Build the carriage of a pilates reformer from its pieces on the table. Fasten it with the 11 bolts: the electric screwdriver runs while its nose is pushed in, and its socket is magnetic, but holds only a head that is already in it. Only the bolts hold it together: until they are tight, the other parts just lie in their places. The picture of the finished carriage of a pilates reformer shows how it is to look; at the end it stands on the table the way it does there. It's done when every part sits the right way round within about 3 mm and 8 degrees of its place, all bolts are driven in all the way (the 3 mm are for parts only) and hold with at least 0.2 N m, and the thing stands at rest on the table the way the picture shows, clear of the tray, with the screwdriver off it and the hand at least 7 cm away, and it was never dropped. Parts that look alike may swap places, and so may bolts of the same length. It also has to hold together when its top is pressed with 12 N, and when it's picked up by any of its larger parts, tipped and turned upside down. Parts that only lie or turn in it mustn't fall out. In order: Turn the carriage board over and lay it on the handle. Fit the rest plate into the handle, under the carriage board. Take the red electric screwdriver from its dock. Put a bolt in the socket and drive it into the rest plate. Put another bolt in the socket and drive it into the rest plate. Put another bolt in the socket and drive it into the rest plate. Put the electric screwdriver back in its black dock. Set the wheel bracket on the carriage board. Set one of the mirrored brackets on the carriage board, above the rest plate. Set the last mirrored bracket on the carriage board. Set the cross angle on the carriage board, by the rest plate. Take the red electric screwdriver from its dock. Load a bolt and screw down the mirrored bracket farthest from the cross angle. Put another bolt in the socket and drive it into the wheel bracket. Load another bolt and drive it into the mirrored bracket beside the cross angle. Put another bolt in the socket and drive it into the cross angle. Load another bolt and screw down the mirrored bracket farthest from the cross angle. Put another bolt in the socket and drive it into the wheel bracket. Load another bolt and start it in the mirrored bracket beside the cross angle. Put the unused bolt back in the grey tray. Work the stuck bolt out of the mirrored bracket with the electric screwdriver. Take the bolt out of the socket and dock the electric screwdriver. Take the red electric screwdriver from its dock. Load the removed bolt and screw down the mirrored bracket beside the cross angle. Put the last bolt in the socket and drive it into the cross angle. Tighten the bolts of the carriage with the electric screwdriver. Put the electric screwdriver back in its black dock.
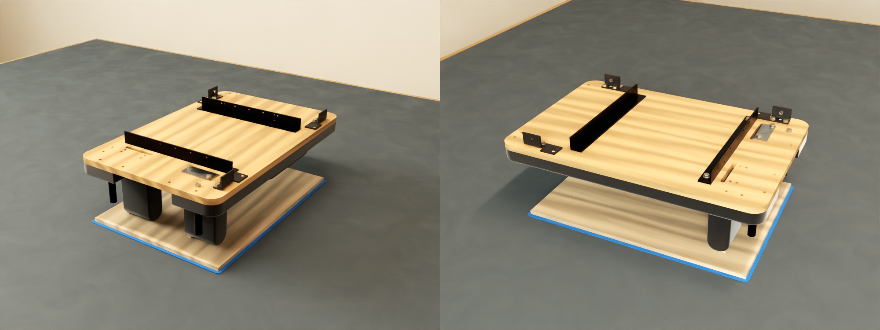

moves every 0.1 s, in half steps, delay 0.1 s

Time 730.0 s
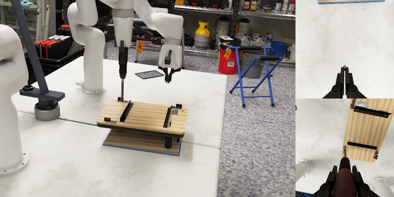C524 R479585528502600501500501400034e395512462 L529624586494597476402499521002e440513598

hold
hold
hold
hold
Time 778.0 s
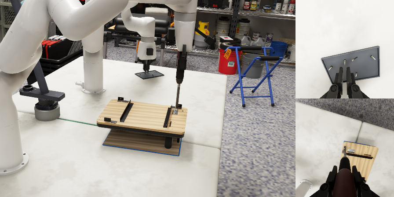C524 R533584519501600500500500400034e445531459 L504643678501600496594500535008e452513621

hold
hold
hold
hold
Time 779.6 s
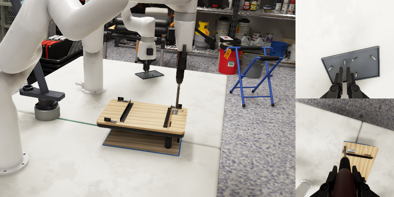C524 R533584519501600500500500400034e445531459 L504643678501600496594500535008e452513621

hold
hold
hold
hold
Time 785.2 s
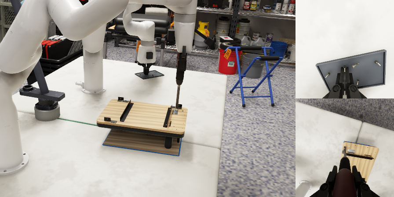C524 R533585519502600500500500400034e445531459 L504648678501600497594500535002e458515622

hold
L499500497
R500514500 L498496499
L498496499
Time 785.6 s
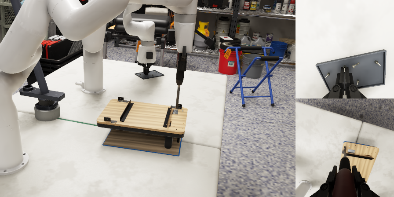C524 R533585519501600500500500400034e445531459 L504648678501600496594500535002e458515622

L500486500
L501478498
R500514500 L502476501
L500482500
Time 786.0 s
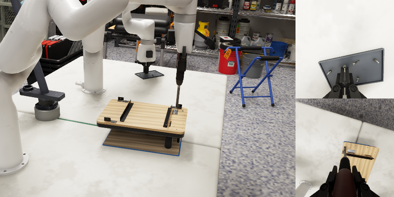C524 R533585519502600500500500400034e445531459 L504645678501600496594500535002e454514621

hold
hold
hold
L500500500
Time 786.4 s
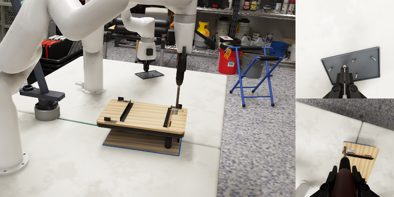C524 R533585519502600500500500400034e445531459 L504643678501600496594500535002e452513621

hold
hold
hold
hold
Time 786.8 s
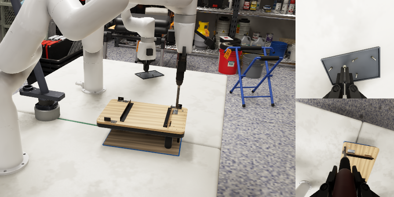C524 R533585519502600500500500400034e445531459 L504643678501600496594500535002e453513621

hold
hold
hold
hold
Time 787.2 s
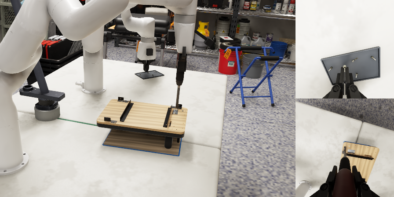C524 R533585519502600500500500400034e445531459 L504643678501600496594500535002e453513621

hold
hold
hold
hold
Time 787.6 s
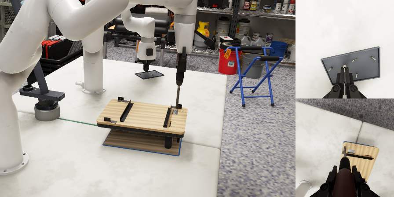C524 R533586519502600500500500400034e445531459 L504643678501600496594500535002e453513621

hold
hold
hold
hold
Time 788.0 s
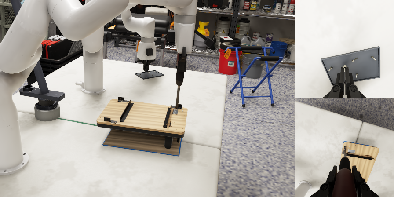C524 R533586519502600500500500400034e445531459 L504643678501600496594500535002e453513621

hold
hold
R500510500502502501500
hold
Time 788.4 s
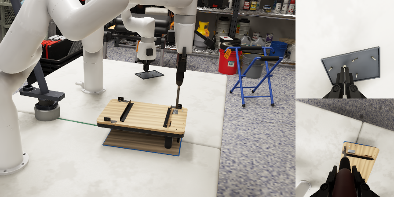C524 R533586519502600500500500400034e445531459 L504643678501600496594500535002e453513621

hold
hold
hold
L500498500
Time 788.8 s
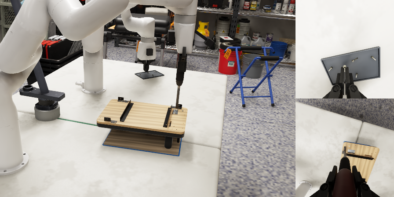C524 R533586519501600500500500400034e445531459 L504643678501600496594500535002e453513621

L500490500500502500500
L499482497500504500500
R500508500 L503476490502514501500
R500508500501502503500 L505476480502526501500
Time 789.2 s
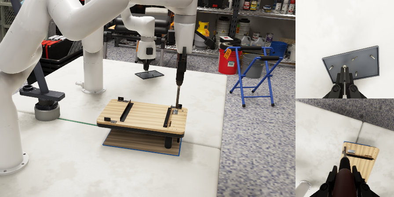C524 R533586519501600500500500400034e445531459 L504640677501600497595500531002e448513621

R500510500 L513476466502544501500
R497512501 L516480456503558502500
R497512501501500503500 L519486446504568500500
L518490444504572500500
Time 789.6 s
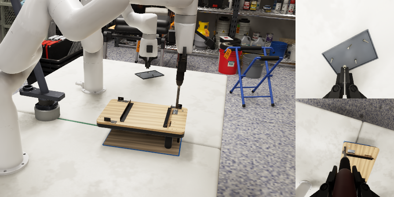C524 R533586519501600500501500400034e445531459 L506636670499600499600501499002e441512619

L520492440503578499500
L519492442504578498500
L519492442505578496500
L521492438505578496500
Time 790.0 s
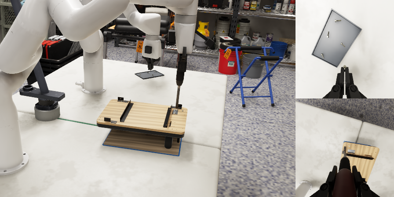C524 R533586519501600500500500400034e445531459 L510634658501600502584500445002e434512618

R497512501500500504500 L521492438502578497500
L520494440502576497500
L520494440500576496500
L522492441500576496500
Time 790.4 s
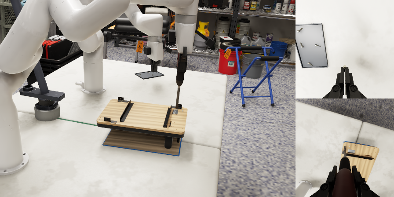C524 R534586519501600500500500400034e446531459 L515633645505600503540500408002e430512619

R496514500 L518492444501576494500
L518492441499578493500
L518492441499578495500
L520492440498578496500e501504523
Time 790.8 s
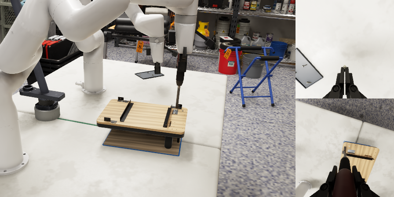C524 R533586519501600500500500400034e446531459 L519631633510600499484500401002e428513621

L519492442496578495500
R497514501 L519492439496578495500
L519492439496578495500
L519494442495576497500
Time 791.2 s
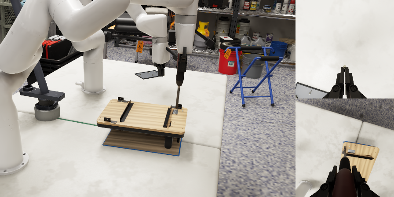C524 R533586519500600500500500400034e446532459 L523629620510599491432500426002e430513626

R497514501 L518494444495576497500
L519492439495578497500
L515490437492574498500
L511490433487570499500
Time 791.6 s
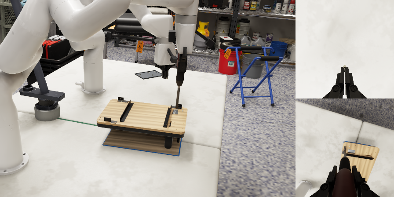C524 R534586519500600500500500400034e446532459 L528628608504598483403500474002e437513626

L504488429479556500500
L497488416472546500500
L485486404464534503500
L477486399459524507500e525502500
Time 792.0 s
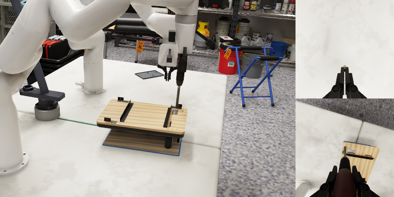C524 R534586519500600500500500400034e446532459 L528625591495594467401500513002e443513625

R496516500501500503500 L472484396455518511500
L471484401454516513500
L469482397452516516500
R497514501 L472478396454516515500e533502353
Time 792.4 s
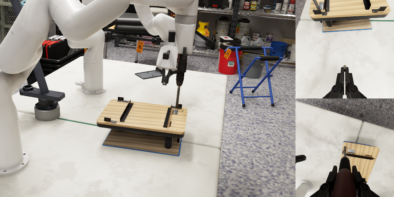C524 R533586519500600500500500400034e446531459 L523622570482578441404499527002e450512616

R497508501 L475476391453514514500
R497504501 L473480390452514516500
R497502501 L471484394453516522500
R497502501 L473484402455514523500
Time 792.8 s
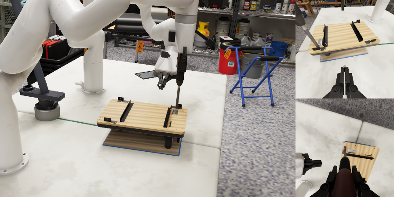C524 R533585519500600500500500400034e446532459 L517617544465549420408500540002e458518588

R497500501 L473488411459514523500
R497500501 L476490422466512520500
L482490443473508515500
L489494464481504512500e522526473
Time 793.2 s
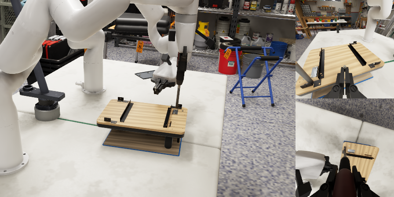C524 R533585519500600500500500400034e446531459 L512615527453524415413500549002e467525578

L496498484491502508500
L497500494
hold
hold
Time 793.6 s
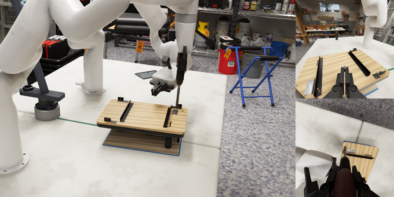C524 R533585519500600500500500400034e446531459 L512614525451519415413499550002e468527576

hold
R498500499 L500500500
hold
hold
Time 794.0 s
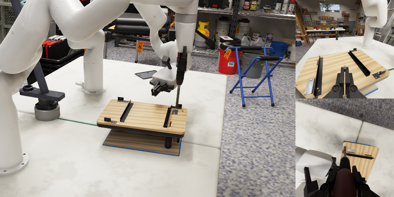C524 R533585519500600500500500400034e446531459 L512614525451519415413499549002e468528576

hold
hold
hold
hold
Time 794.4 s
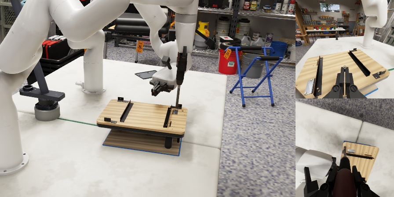C524 R533585519500600500500500400034e446531459 L512614525451519415413499549002e468528576

hold
hold
hold
hold
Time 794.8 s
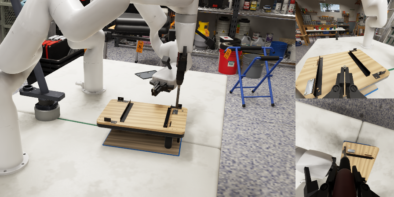C524 R533585519500600500500500400034e446531459 L512614525451519415413499549002e468527576

hold
hold
hold
hold
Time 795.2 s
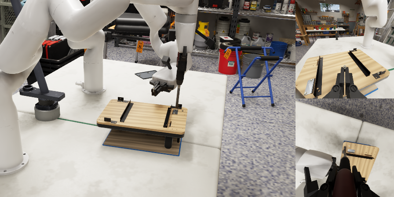C524 R533585519500600500500500400034e446531459 L512614525451519415413499549002e468527576

hold
hold
hold
hold
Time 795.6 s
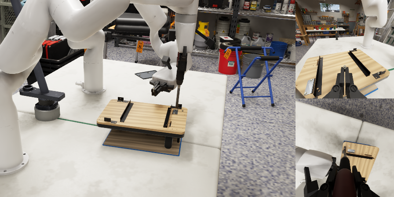C524 R533585519500600500500500400034e446531459 L512614525451519415413499549002e468527576

hold
hold
hold
hold
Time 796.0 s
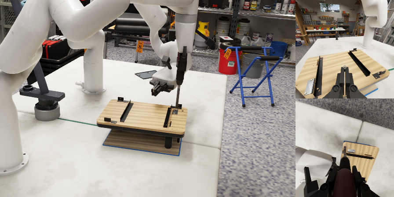C524 R533585519500600500500500400034e446531459 L512614525451519415413499549002e468527576

hold
hold
hold
hold
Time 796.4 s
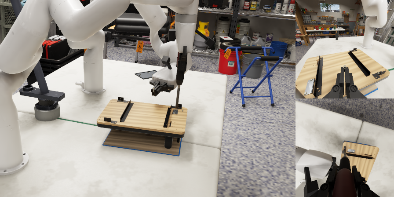C524 R533585519500600500500500400034e446531459 L512614525451519415413499549002e468527576

hold
hold
hold
hold
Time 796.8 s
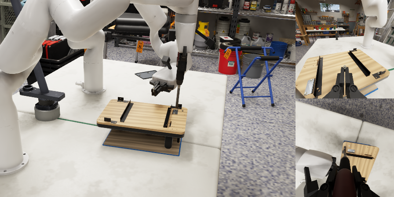C524 R533585519500600500500500400034e446531459 L512614525451519415413499549002e468527576

hold
hold
hold
hold
